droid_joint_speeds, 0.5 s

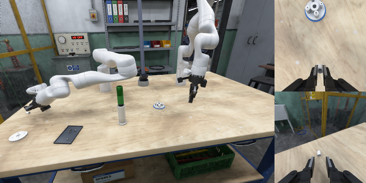R joints 23 91 79 105 -38 40 -69, 356 -710 59, -44 -75 -49, -87 50 0, 30. L joints 9 35 -9 109 0 36 101, 463 189 73, -2 -9 -100, -89 46 -2, 13. Camera 1072 -216 415, -91 13 -40, 16 99 -2

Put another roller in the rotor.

[0.00, 0.00, 0.00, 0.00, 0.00, 0.00, 0.00, 0.66, 0.26, -0.07, 0.17, 0.12, -0.55, -0.06, -0.96, 1.00]
